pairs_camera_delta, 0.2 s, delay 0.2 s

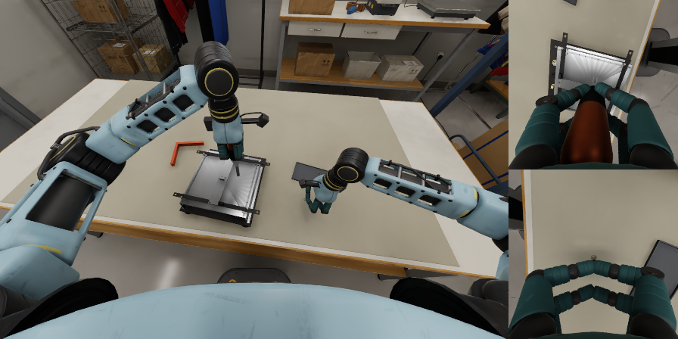R 199 113 595, -18 56 81, 0 -82 57, 0, tips 19 -4 109, 19 5 109, -19 5 106, -19 -5 109. L -56 -46 468, 3 53 85, 1 85 -53, 5, tips 22 9 128, 19 -11 129, -19 -2 129, -19 8 130. Base. Head 0 55. Camera 623, 0 -57 -82

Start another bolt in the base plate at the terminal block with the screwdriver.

R: position x=-19 y=-1 z=-1 rotation rx=-0.2 ry=-12.5 rz=+8.6 thumb thumb_x=+0 thumb_y=+3 thumb_z=-3 index index_x=+0 index_y=-7 index_z=-5 middle middle_x=+0 middle_y=-4 middle_z=-2 ring ring_x=+0 ring_y=+6 ring_z=-6 | L: position x=+38 y=+17 z=-8 rotation rx=+0.0 ry=+6.6 rz=-4.5 grip=-4 thumb thumb_x=-3 thumb_y=-14 thumb_z=-8 index index_x=+0 index_y=+27 index_z=-17 middle middle_x=+0 middle_y=+26 middle_z=-19 ring ring_x=+0 ring_y=-31 ring_z=-21 | base forward=+0 left=+0 turn_left=+0.0
